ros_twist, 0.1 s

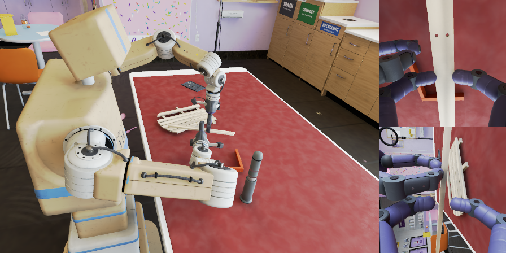R 437 125 135, 32 92 -22, -7 -21 -98, 18, tips 0 -18 130, 0 17 131. L 475 137 130, -8 -16 -98, 39 91 -18, 18, tips 0 20 130, 0 -15 131. Base. Camera 112 -711 758, 26 79 -56, 96 -27 6

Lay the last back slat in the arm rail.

right_twist: {linear: {x: -0.010, y: -0.031, z: 0.002}, angular: {x: 0.00, y: 0.00, z: 0.00}}
right_gripper: {position: 0.018}
right_thumb: {thumb_x: 0.000, thumb_y: 0.000, thumb_z: 0.000}
right_index: {index_x: 0.000, index_y: 0.000, index_z: 0.000}
left_twist: {linear: {x: -0.002, y: -0.007, z: 0.002}, angular: {x: 0.00, y: 0.00, z: 0.00}}
left_gripper: {position: 0.003}
left_thumb: {thumb_x: 0.000, thumb_y: 0.000, thumb_z: 0.000}
left_index: {index_x: 0.000, index_y: 0.000, index_z: 0.000}
cmd_vel: {linear: {x: 0.000, y: 0.000}, angular: {z: 0.00}}
